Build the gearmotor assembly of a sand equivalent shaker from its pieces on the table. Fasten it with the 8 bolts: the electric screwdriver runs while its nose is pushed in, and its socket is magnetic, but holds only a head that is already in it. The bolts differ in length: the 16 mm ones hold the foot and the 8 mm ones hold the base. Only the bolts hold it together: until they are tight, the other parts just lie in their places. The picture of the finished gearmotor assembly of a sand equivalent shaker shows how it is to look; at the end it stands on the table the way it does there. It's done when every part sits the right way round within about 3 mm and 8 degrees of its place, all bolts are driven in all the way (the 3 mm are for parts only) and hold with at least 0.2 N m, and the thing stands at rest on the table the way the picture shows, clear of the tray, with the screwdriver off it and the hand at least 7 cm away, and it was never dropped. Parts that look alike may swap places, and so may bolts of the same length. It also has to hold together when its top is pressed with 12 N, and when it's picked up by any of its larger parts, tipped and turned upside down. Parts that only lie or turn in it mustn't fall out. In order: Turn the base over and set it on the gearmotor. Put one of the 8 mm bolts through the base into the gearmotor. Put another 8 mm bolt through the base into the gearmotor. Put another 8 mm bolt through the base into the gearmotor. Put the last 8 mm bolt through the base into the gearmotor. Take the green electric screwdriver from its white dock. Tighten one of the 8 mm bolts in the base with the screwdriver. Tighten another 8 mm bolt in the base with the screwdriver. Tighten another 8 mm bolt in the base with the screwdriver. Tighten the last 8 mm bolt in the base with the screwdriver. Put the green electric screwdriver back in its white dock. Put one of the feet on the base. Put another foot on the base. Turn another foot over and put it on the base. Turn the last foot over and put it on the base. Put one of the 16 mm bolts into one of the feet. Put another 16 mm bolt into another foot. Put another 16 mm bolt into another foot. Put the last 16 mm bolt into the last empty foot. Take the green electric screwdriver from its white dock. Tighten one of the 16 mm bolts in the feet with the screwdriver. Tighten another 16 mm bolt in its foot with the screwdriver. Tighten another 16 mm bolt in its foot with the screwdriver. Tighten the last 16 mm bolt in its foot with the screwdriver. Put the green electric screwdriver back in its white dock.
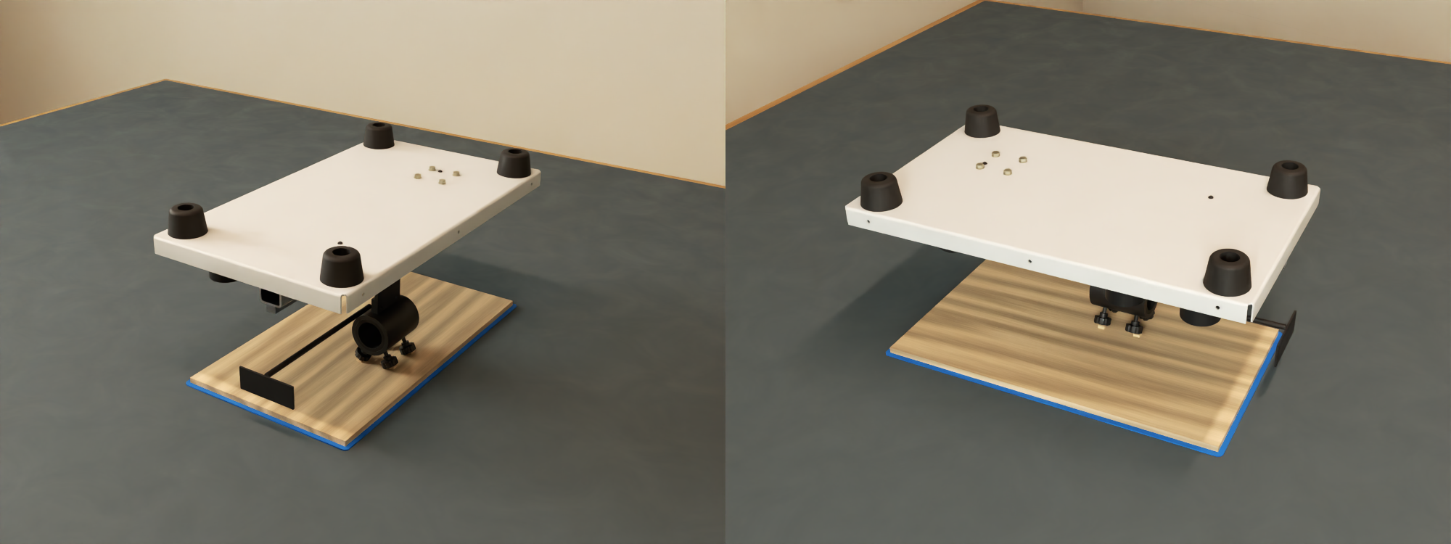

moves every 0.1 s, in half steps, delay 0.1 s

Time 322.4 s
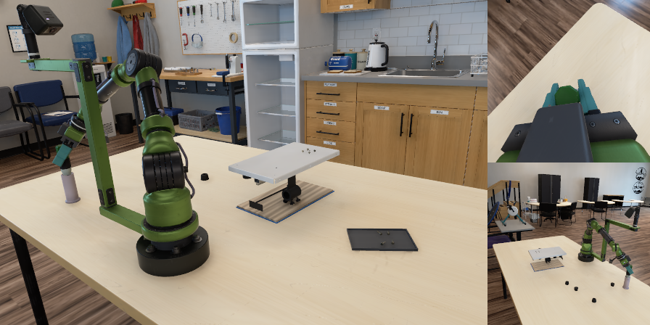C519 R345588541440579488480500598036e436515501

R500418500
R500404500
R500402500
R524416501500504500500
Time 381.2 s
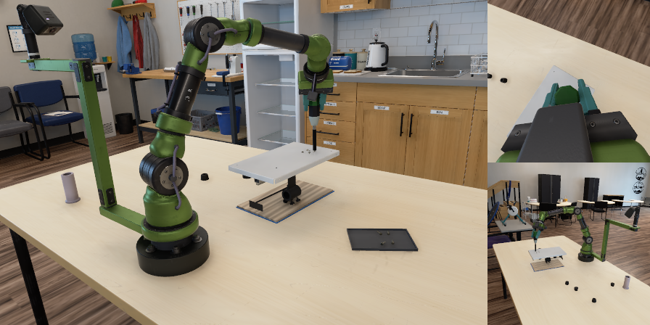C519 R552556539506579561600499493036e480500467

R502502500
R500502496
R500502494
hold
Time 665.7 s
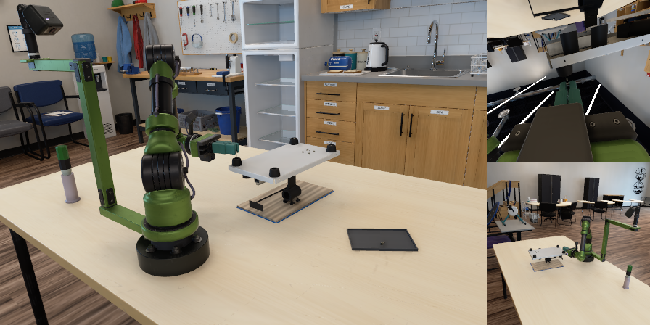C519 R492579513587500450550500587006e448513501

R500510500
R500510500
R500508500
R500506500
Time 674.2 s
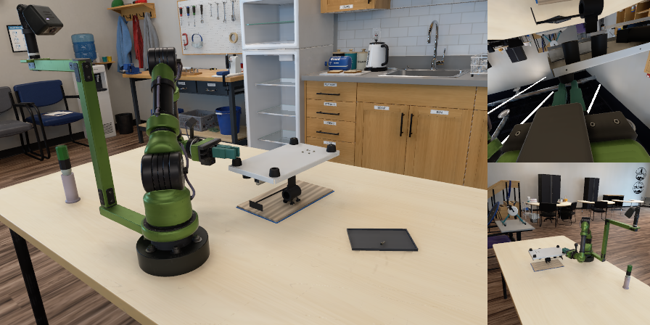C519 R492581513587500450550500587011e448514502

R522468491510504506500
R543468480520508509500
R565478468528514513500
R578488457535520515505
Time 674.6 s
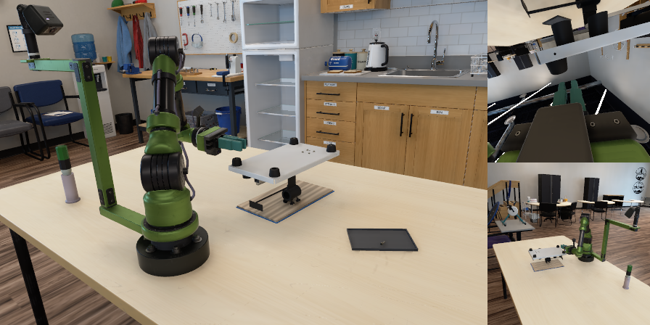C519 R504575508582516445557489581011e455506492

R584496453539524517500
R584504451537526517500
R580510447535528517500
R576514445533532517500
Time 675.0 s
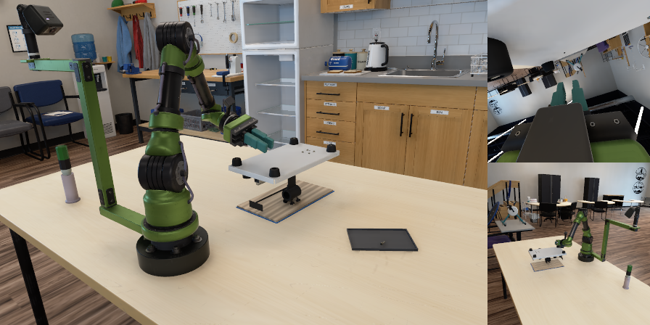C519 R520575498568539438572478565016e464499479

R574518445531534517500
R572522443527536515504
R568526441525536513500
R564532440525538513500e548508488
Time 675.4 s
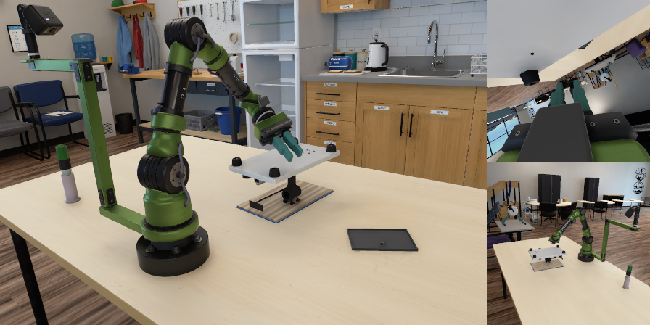C519 R536580486544560433590476538020e471499475

R564536438525538513500
R562538438522540511505
R558540438520542509500
R558544440520544509500
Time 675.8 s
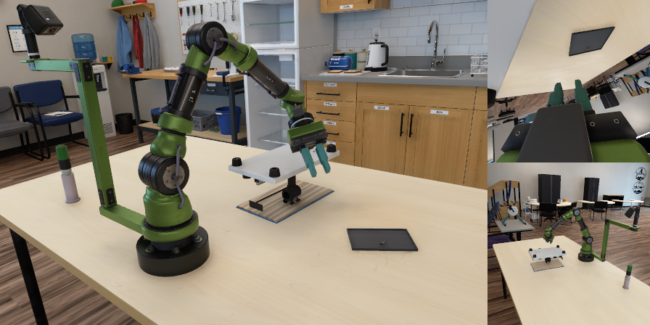C519 R550589472517574435598481504025e484504474

R558546442520546507500
R558546444518546507503
R556548448516546507500
R554550450514548507500
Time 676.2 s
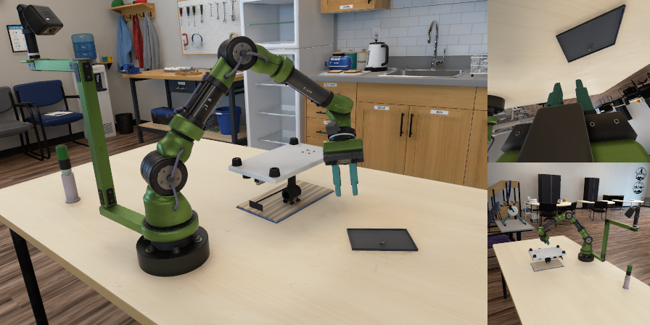C519 R563599460490583445594489467028e502514472

R554554450512548508500
R550556454508544508500
R541554462506538506500
R529550473504528504500
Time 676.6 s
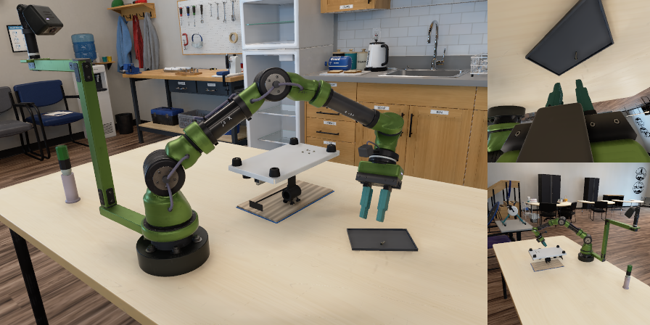C519 R574611450468585458578498437028e519533466

R517540483502516504500
R508530494
R504522498500502500500
R502514500
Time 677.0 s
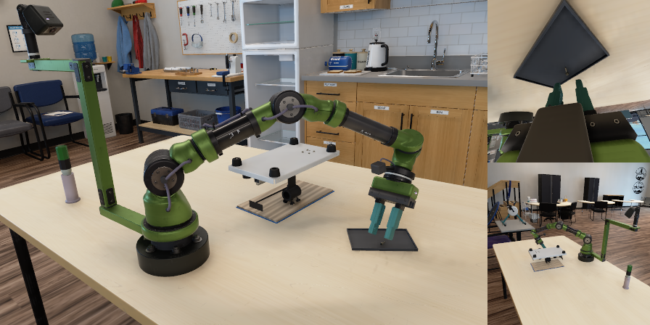C519 R576618447463585462572500431028e524541464

R500506500
hold
hold
hold
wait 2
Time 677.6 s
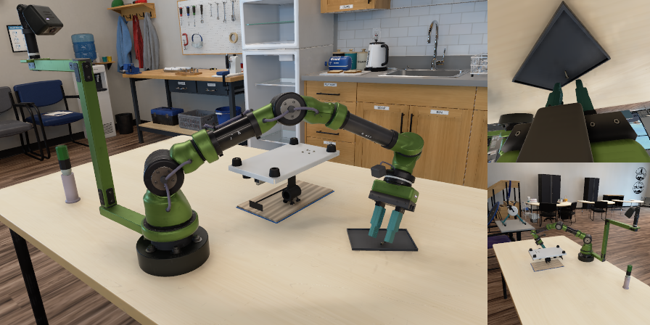C519 R576619447463585462572500431028e524542464

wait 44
R500500500500500500497
hold
hold
R500500500500500500497
R500500500500500500497
hold
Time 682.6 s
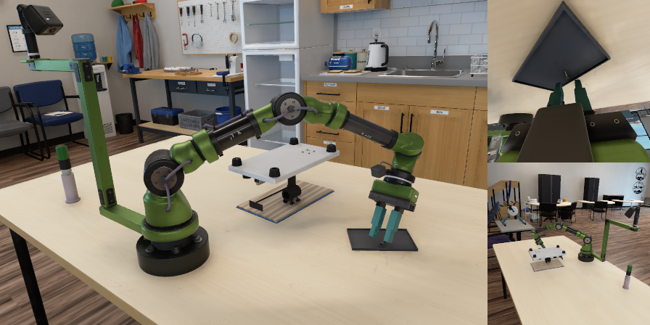C519 R576619447463585462572500431022e524542464

R500500500500500500497
hold
R500500500500500500497
hold
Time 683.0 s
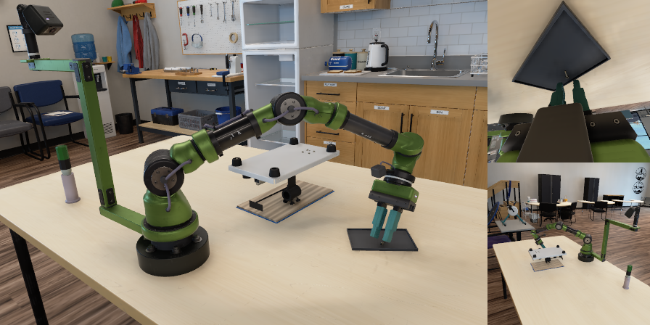C519 R576619447463585462572500431016e524542464

R500500500500500500497
hold
hold
R500504500
R500510500
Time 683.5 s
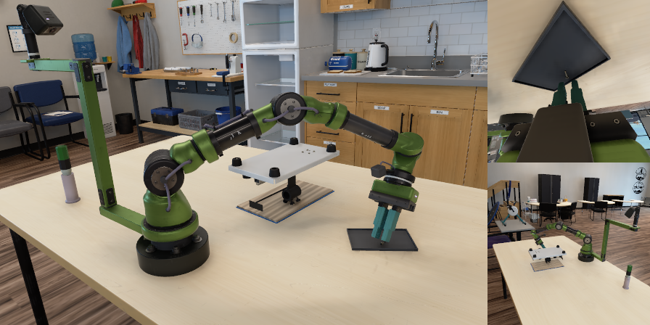C519 R576619447463585462572500431013e524542464

R500512500
R500512500500498500503
R500510500
R500506500
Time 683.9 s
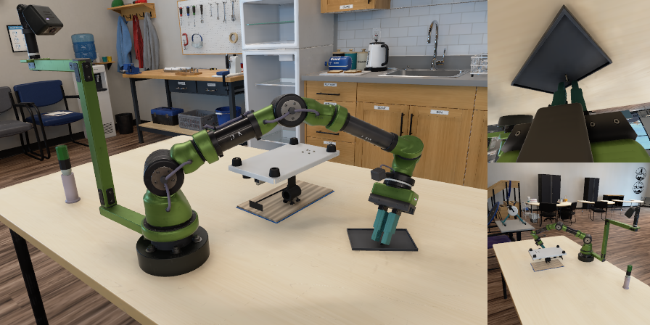C519 R576622447464585462573500432013e524543464

R500504500500500500497
R500504500
hold
hold
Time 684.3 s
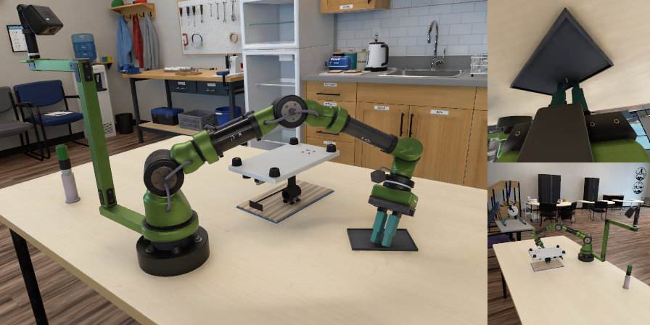C519 R576622447464585462573500432016e524543464

hold
R500502500500500500497
hold
R498502500500500500497
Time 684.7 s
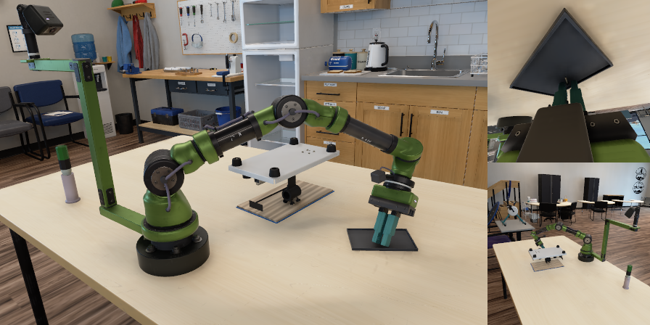C519 R576622447464585461573500432010e524543464

hold
R500502500500500500497
hold
hold
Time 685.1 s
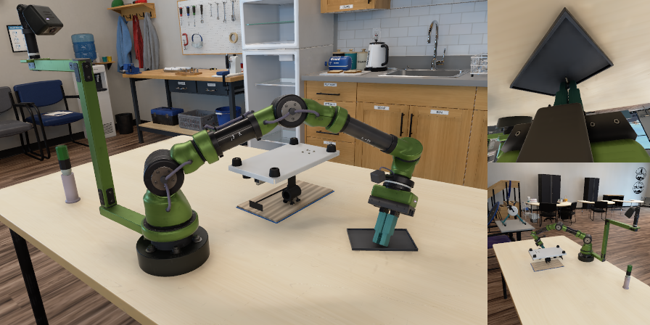C519 R576622447464585461573500432006e524543464

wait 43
R500498500
R498488500
R496472504500504500500
R487452517500510500500
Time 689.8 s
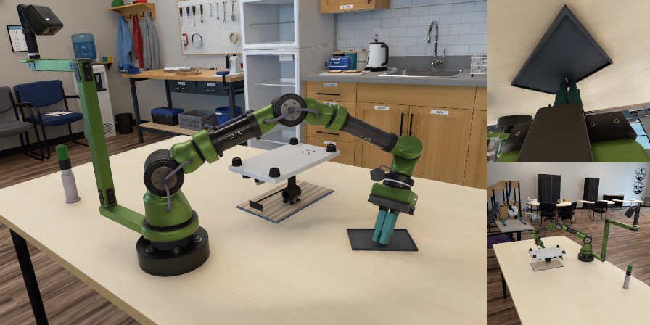C519 R576619448463585462572500431006e524541464

R471436531500518498500
R454434550498530498500
R442438562498538498500
R437444570498542498500
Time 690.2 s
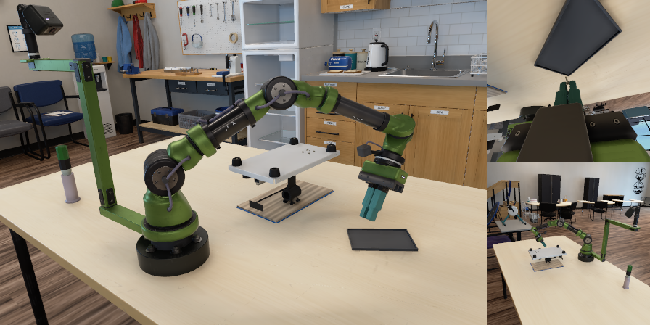C519 R565604459457585471553498415006e517530467

R433448573496544498500
R431450575496548498500
R431452577496550498500
R433452579498552498500
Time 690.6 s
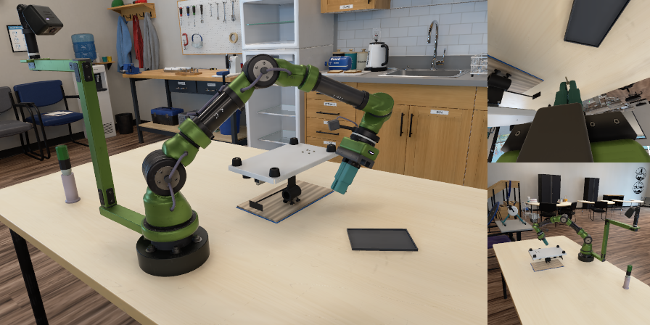C519 R552594473451586483525494403006e507518471

R433454579498554498500
R435458578500556498500
R435462580502556498500
R437468582506554500500
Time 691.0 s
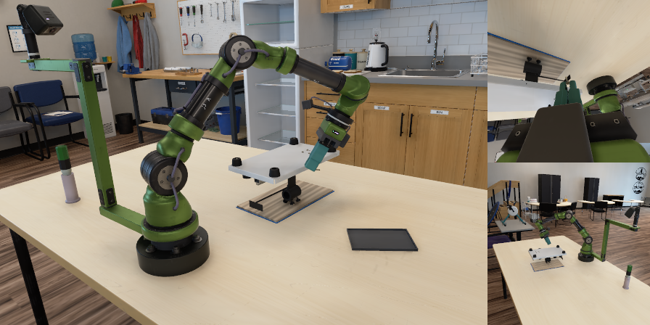C519 R537585490450586503483494402006e494508472

R441476580508550502500
R451492570508542502500
R464508553506532502500
R479520533504518502500
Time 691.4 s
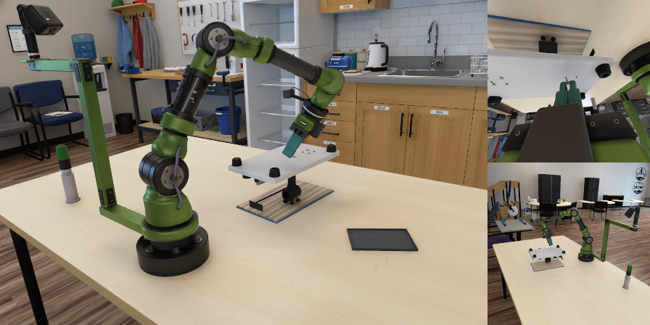C519 R526583505453585523453498412006e484503471

R491524514504508500500
R498522504
R500518500
R502512500
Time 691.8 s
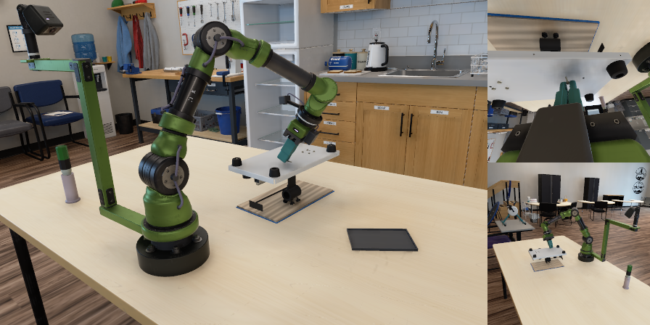C519 R524587507454585526450500413006e484503472

R500508500
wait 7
R500500500500500500505
hold
hold
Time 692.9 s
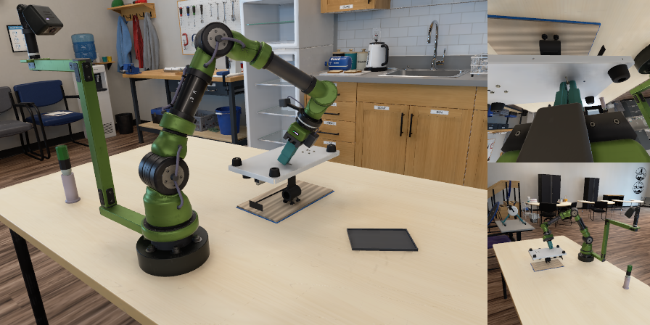C519 R524588507454585526450500413006e485503472

hold
hold
R500502500498500496500
R500502500494500488506
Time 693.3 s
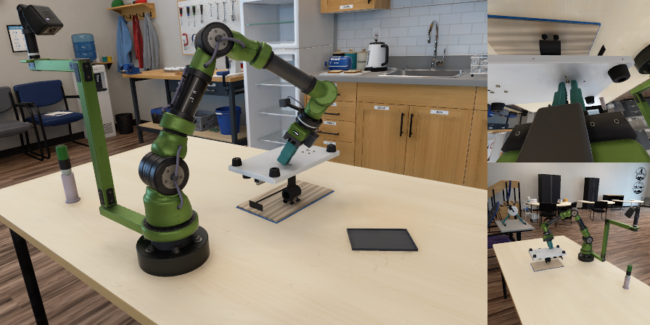C519 R524589507456586525450500413017e484503472

R500502500487500480500
R500502500483500473507
R500502500481500467500
R500502500481500463504
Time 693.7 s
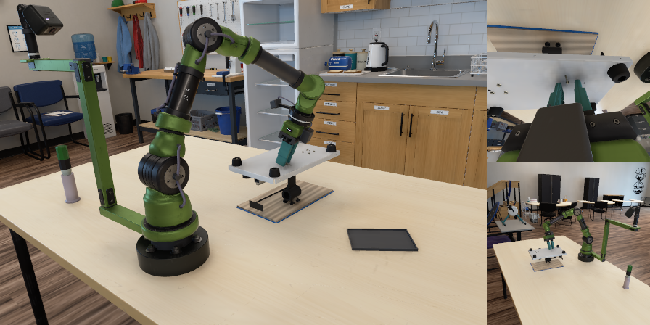C519 R524589507473595515450499413024e476499471

R500500502479498463500
R500498502479498465500
R500496502483500471500
R500496500489500478500
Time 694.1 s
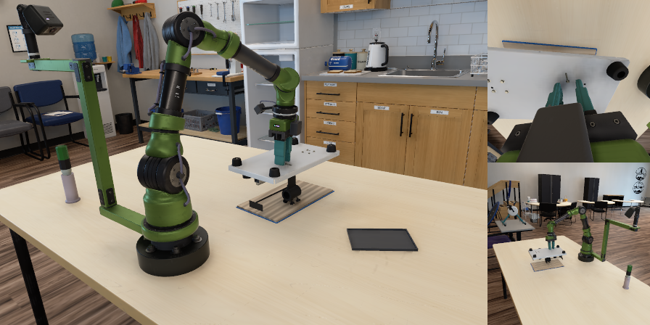C519 R524589507498600500450499413028e467497469

R500498500493500486500
hold
hold
R500498500500500500500
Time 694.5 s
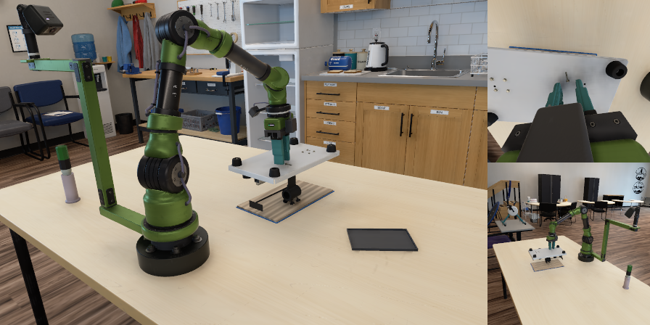C519 R524588507505600497450500413028e466496468

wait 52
R500500500500500500497
R500502500
R500502500500498500500
R500504500
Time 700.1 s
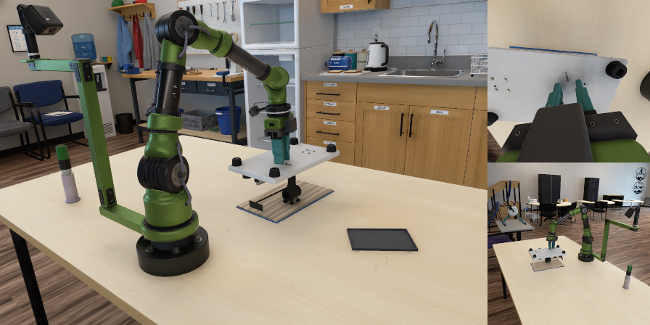C519 R524589507505600497451500413025e466496468

R500504500500498500497
R500506500
R500506500500500500497
R500504500
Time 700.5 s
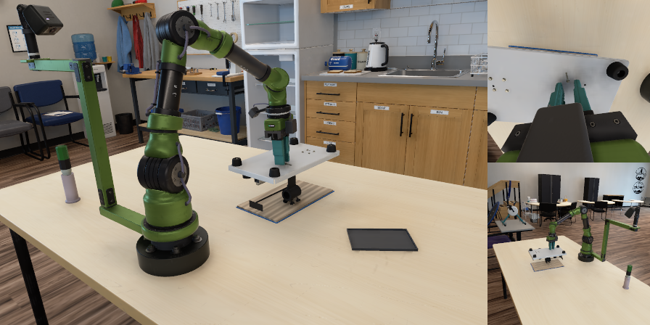C519 R524590507505600497452500413019e466496468

R500502500500500500497
R500502500
R500504500500500500497
hold
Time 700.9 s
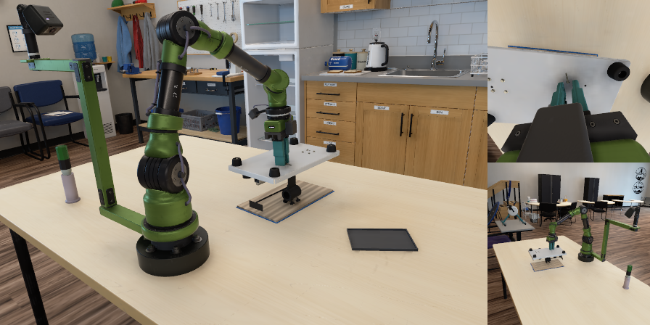C519 R524590507505600497451500413013e466496469

R500502500500500500497
hold
R500502500500500500497
hold
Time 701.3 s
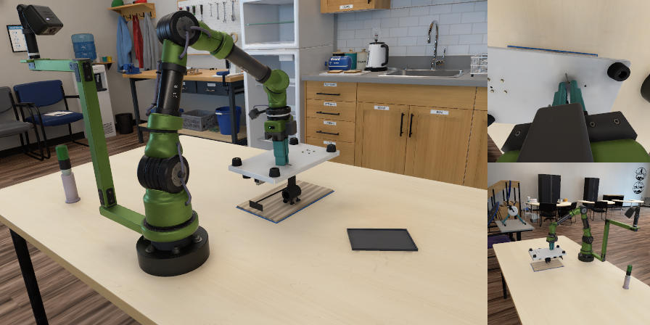C519 R524590507504600497451500413006e466496469

R500502500500500500497
hold
hold
hold
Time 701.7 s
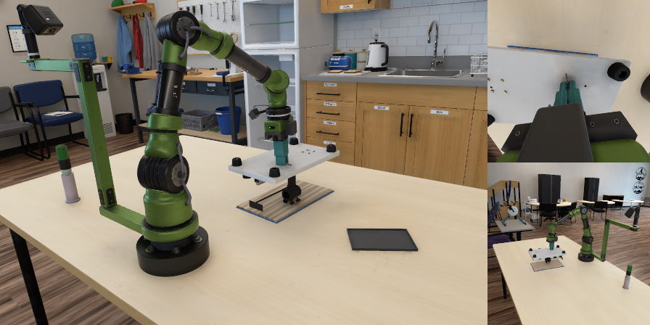C519 R524590507504600497451500413006e466496469

hold
hold
hold
hold
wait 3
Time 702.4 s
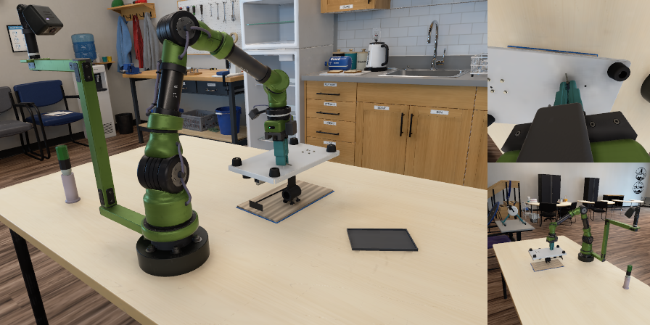C519 R524590507504600497451500413006e466496469

hold
hold
hold
hold
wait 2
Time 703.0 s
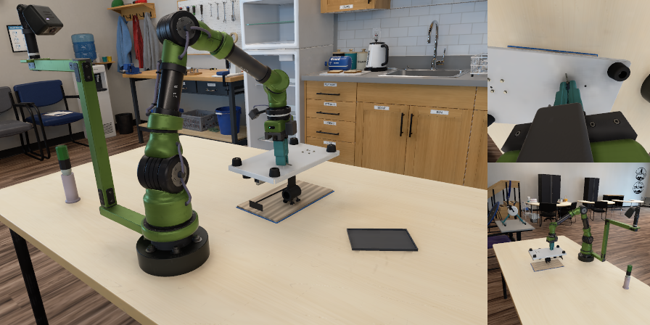C519 R524590507504600497451500413006e466496469

hold
hold
hold
hold
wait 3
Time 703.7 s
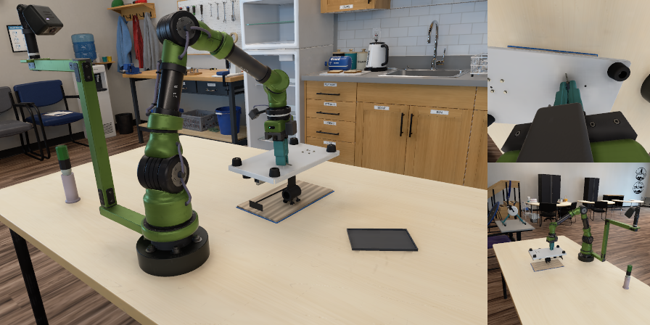C519 R524590507504600497451500413006e466496469

hold
hold
hold
hold
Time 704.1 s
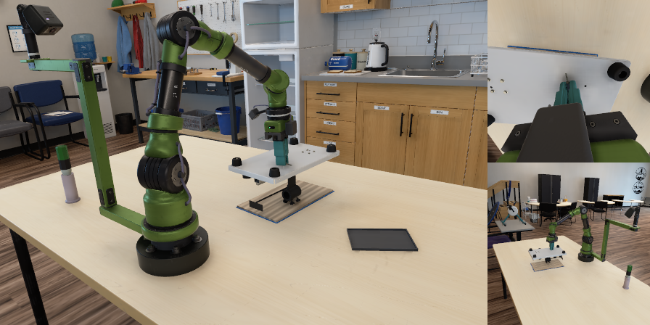C519 R524590507504600497451500413006e466496469

R500496500
R500486500
R496474496506502508500
R490466488519506521500
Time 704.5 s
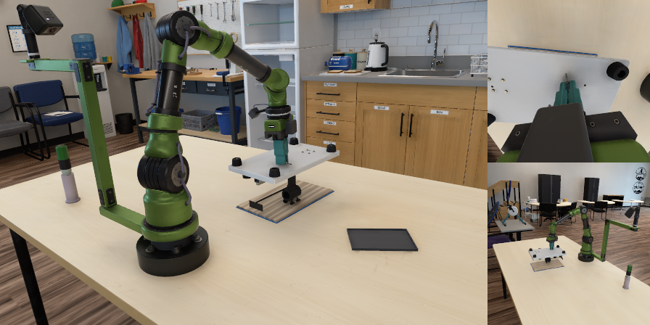C519 R524588507504600498451500413006e466496467

R487466482529508533500
R485468481531508537500
R485472481531510539500
R485476479533512539500
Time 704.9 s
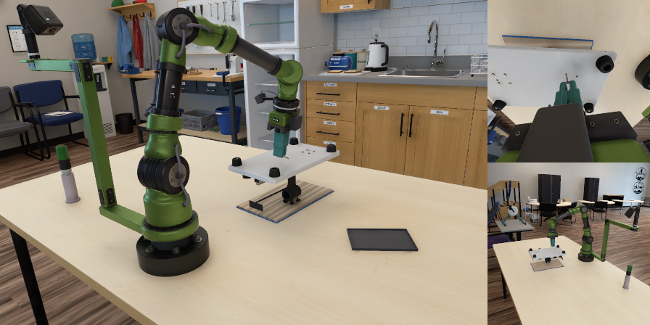C519 R521580503477595523444506417006e468495463

R487478476533512539500
R489480474532510541500
R491484472532510541500
R491486472531512539500
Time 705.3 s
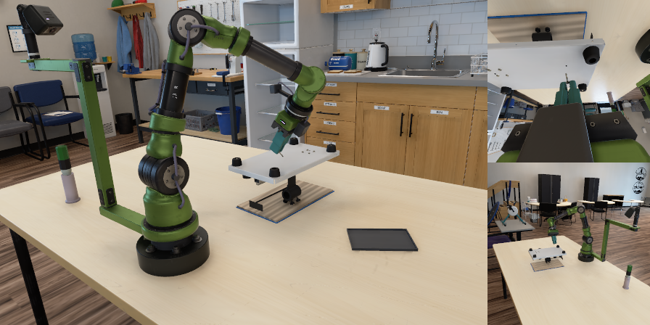C519 R519576498456578544436508423006e476497462

R491490472531512539500
R493492472532510541500
R493496474532508541500
R495500474533508539500
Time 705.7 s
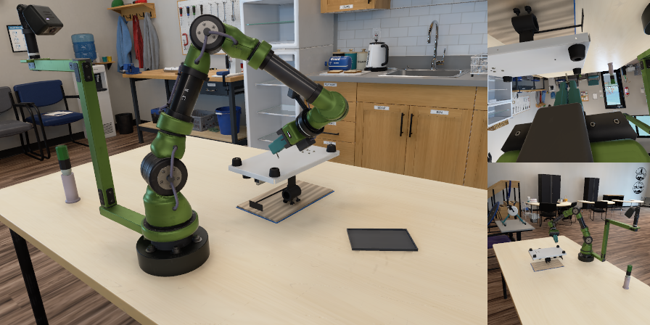C519 R517574492442549565428505431006e488502461

R497506476529508535500
R497512482523504529500
R498516488515502517500
R498516494506500508500
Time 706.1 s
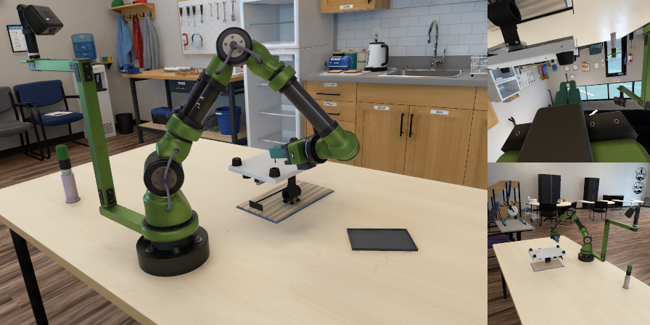C519 R516576488437520575424501435006e500509456

R498512500
hold
hold
hold
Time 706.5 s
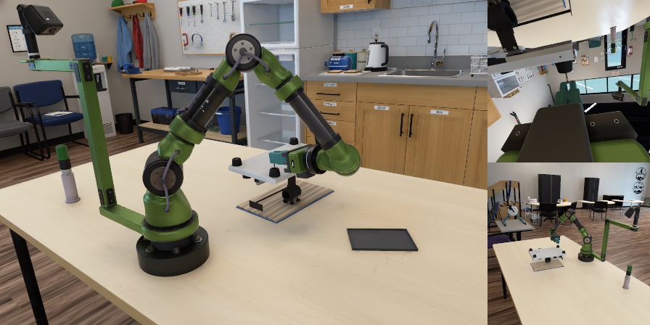C519 R516578487436518575424500435006e501510456

hold
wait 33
R500504500
R500506500
R500508500
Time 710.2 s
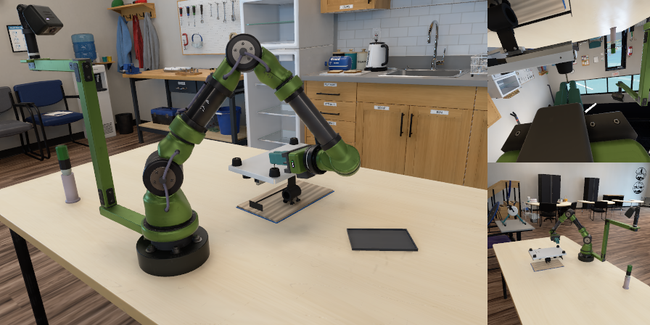C519 R516579487436518575424500435006e502510456

R500510500
R500510500
R500508500
R500508500
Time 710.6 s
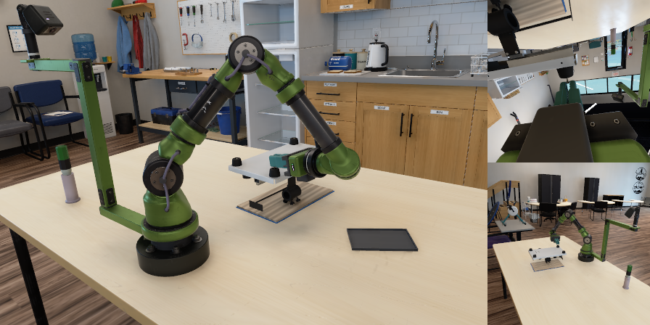C519 R516581487436518575424500435006e503511456

R500506500
R500504500
R500504500
R500502500
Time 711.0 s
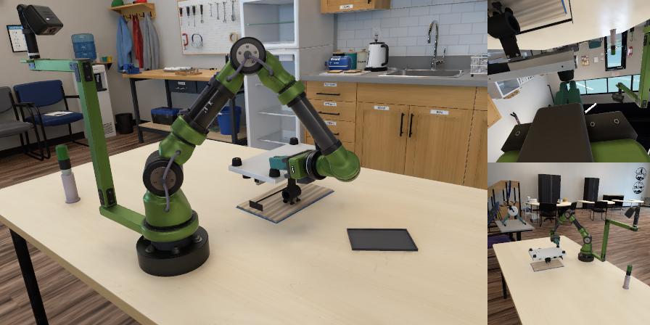C519 R516582487436518575424500435006e504512456

hold
hold
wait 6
R500502500
hold
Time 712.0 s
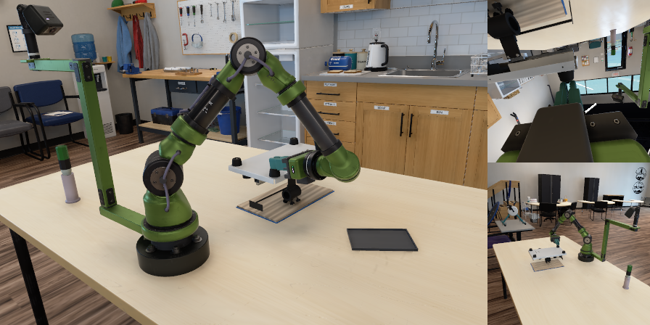C519 R516582487436518575424500435006e504512456

R500502500500500500505
hold
hold
hold
hold
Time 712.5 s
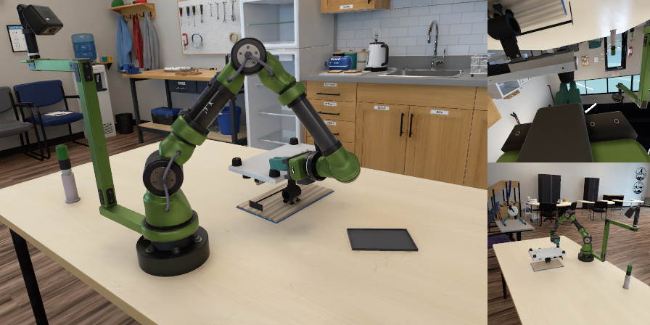C519 R516583487436518575424500435011e504512456

hold
hold
hold
hold
